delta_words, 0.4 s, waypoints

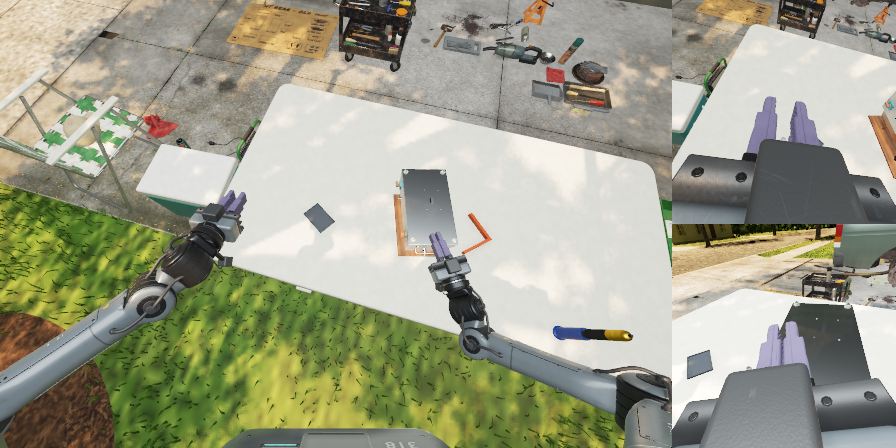R 293 717 236, -24 4 97, 96 -12 24, 6. L -247 570 291, 17 42 89, 98 0 -18, 18. Base. Head 0 69. Camera 1757, 0 93 36, 100 0 0

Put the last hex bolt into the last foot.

R right 84 down 10 away 10 tipright 1 close 6 L left 1 down 1 B500500501 E500500
